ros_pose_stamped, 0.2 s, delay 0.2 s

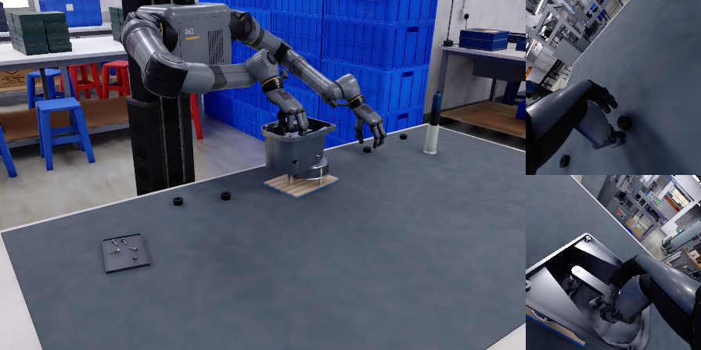R 469 -4 170, 0 0 -100, 99 -15 0, 50, tips 17 13 124, 27 80 125, 6 80 125, -13 40 66. L 518 430 38, 4 12 -99, -99 13 -3, 48, tips 16 -14 123, 26 -79 124, 6 -79 124, -13 -40 66. Base. Camera 1235 -1138 613, -56 73 -39, 79 61 0
right_pose: {position: {x: 0.4687, y: -0.0039, z: 0.1702}, orientation: {x: 0.760, y: 0.650, z: 0.003, w: 0.000}}
right_gripper: {position: 0.0498}
right_thumb: {thumb_x: 0.0167, thumb_y: 0.0135, thumb_z: 0.1236}
right_index: {index_x: 0.0265, index_y: 0.0795, index_z: 0.1247}
right_middle: {middle_x: 0.0056, middle_y: 0.0801, middle_z: 0.1249}
right_ring: {ring_x: -0.0131, ring_y: 0.0404, ring_z: 0.0664}
left_pose: {position: {x: 0.5178, y: 0.4303, z: 0.0379}, orientation: {x: -0.660, y: 0.749, z: 0.030, w: 0.056}}
left_gripper: {position: 0.0481}
left_thumb: {thumb_x: 0.0164, thumb_y: -0.0143, thumb_z: 0.1234}
left_index: {index_x: 0.0265, index_y: -0.0788, index_z: 0.1244}
left_middle: {middle_x: 0.0056, middle_y: -0.0790, middle_z: 0.1245}
left_ring: {ring_x: -0.0131, ring_y: -0.0402, ring_z: 0.0663}
base: {forward: 0.0000, left: 0.0000, turn_left: 0.000}

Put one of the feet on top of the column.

right_gripper: {position: 0.0500}
right_thumb: {thumb_x: 0.0170, thumb_y: 0.0131, thumb_z: 0.1236}
right_index: {index_x: 0.0262, index_y: 0.0799, index_z: 0.1247}
right_middle: {middle_x: 0.0056, middle_y: 0.0799, middle_z: 0.1249}
right_ring: {ring_x: -0.0133, ring_y: 0.0404, ring_z: 0.0657}
left_gripper: {position: 0.0664}
left_thumb: {thumb_x: 0.0173, thumb_y: 0.0108, thumb_z: 0.1225}
left_index: {index_x: 0.0289, index_y: -0.1037, index_z: 0.1243}
left_middle: {middle_x: 0.0056, middle_y: -0.0452, middle_z: 0.0850}
left_ring: {ring_x: -0.0133, ring_y: -0.0401, ring_z: 0.0664}
